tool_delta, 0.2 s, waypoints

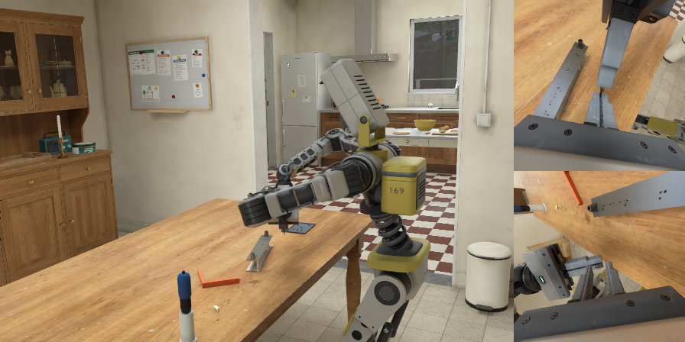R 84 549 1821, -6 73 -68, 6 69 72, 23. L 82 577 1787, 6 73 69, 100 0 -9, 2. Base. Camera 1481, -1 19 98, 100 4 0

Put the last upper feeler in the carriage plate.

R499499508 L500500500500500500498 B500500500
